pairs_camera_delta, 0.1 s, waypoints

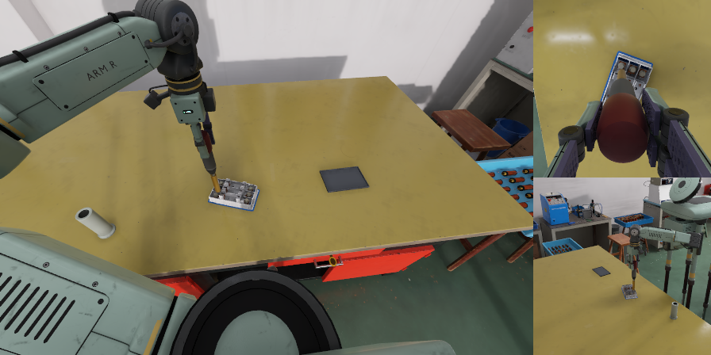R -153 -80 515, 0 63 77, -12 -77 63, 36. Base. Camera 585, 0 -63 -77

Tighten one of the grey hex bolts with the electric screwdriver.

position x=-9 y=+5 z=+4 rotation rx=+0.8 ry=+0.0 rz=+0.0 grip=-36 | base forward=+0 left=+0 turn_left=+0.0
